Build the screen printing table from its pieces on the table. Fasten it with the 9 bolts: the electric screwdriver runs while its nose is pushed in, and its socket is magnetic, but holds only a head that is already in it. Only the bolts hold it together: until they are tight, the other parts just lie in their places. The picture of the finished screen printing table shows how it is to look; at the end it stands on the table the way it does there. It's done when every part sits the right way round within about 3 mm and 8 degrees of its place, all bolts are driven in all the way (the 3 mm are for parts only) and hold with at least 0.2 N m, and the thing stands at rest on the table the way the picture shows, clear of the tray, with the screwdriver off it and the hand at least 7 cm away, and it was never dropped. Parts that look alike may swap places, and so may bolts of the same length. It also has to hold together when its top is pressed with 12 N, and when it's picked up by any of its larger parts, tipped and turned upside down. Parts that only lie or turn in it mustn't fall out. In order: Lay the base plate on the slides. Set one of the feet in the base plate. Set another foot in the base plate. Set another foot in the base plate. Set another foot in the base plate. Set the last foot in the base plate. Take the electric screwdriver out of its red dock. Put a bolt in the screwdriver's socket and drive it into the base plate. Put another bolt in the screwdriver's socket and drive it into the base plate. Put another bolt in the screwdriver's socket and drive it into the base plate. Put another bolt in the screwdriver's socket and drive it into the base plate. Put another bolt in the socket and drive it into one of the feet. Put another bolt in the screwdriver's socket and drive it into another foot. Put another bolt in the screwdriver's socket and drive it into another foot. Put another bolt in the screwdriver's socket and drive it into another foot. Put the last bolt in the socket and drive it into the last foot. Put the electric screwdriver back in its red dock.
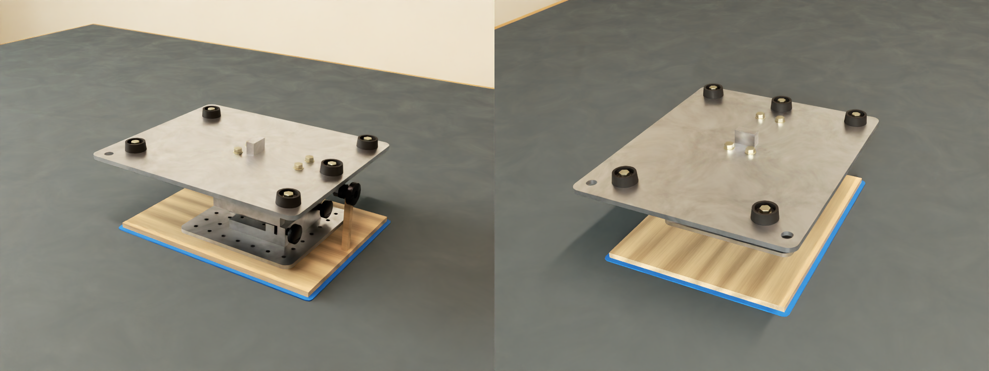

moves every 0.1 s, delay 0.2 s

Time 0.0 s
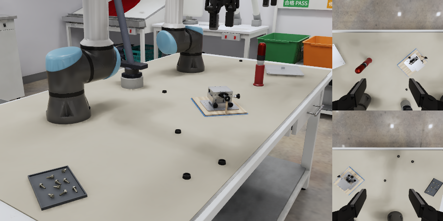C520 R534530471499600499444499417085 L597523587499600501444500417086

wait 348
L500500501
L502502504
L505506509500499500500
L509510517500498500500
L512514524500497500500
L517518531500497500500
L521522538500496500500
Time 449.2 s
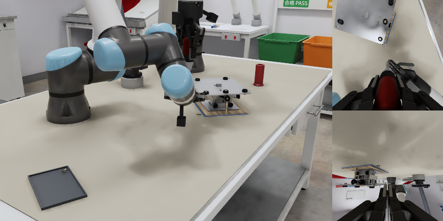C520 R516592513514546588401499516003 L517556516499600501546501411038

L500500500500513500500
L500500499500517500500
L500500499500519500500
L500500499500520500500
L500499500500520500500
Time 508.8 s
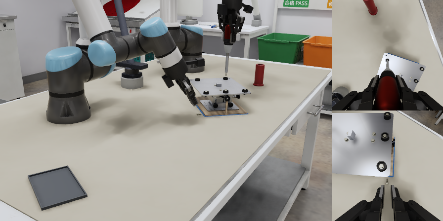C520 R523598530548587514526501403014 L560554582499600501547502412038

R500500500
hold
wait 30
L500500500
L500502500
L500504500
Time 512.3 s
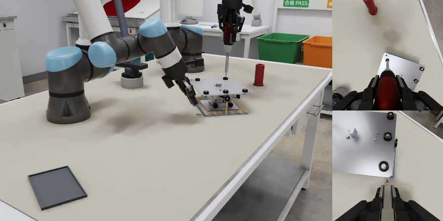C520 R523599530548587513527500404014 L560554582498600501547502412038

L500505499
L499506500
L499505500
L500502500
L500502500
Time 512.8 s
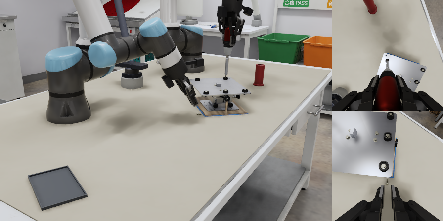C520 R523598530548587513527500404014 L560557582498600501547502412038

L500502500
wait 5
L500500500
hold
L500499500
hold
hold
hold
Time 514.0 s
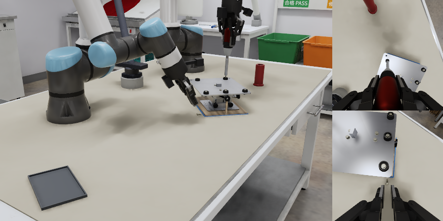C520 R523599530548587513527500404014 L560556582498600501547502412038

hold
L499499501
hold
L500500500
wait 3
L501499499
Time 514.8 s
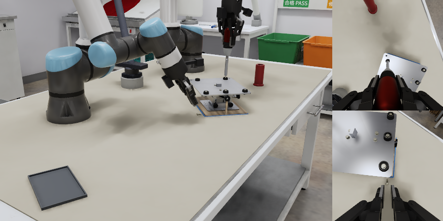C520 R523599530548587513527500404014 L559557582498600501547502412038

hold
hold
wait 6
L500500501
hold
L499500500
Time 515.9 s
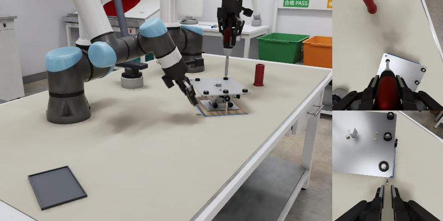C520 R523599530548587513527500404014 L560557582498600501547502412038

hold
hold
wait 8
L500500500
hold
L500501500
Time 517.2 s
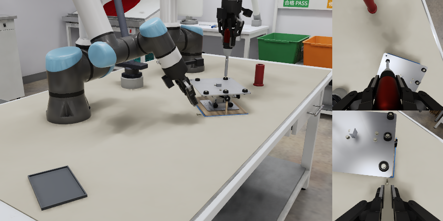C520 R523598530548587513527500404014 L559557582498600501547502412038

L500501499
L500501499
L500500500
hold
hold
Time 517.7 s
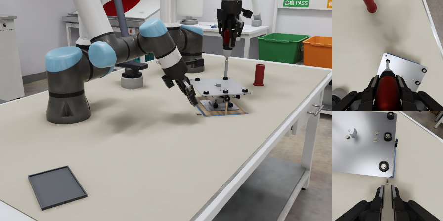C520 R523599530548587513527500404014 L559558582498600501547502412038

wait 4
L500500500
L500501500
L500502500
L500504500
L500505500
L500505500
hold
L500504500
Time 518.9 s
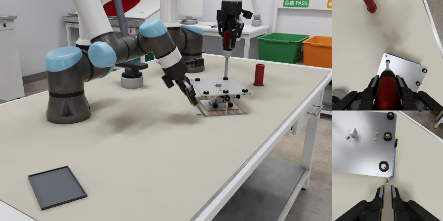C520 R523598530548587513527500404014 L560559582499600501547502412038

L500505500
hold
hold
hold
L499505500
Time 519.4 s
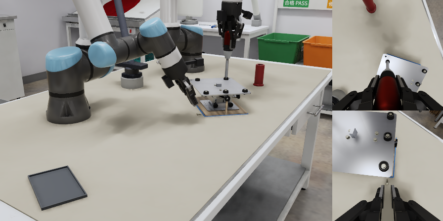C520 R523598530548587513527500404014 L560559582499600501547501412038

hold
L499506500
hold
hold
hold
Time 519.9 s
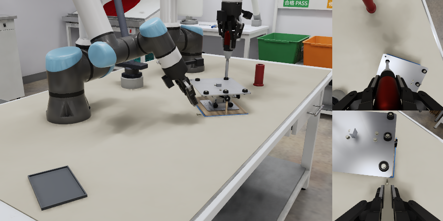C520 R523598530548587513527500404014 L560559582499600501547501412038

hold
hold
hold
L498506501
hold
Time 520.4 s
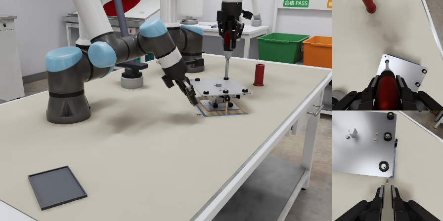C520 R523598530548587513527500404014 L560559582500600501547501412038

hold
hold
hold
L499506501
hold
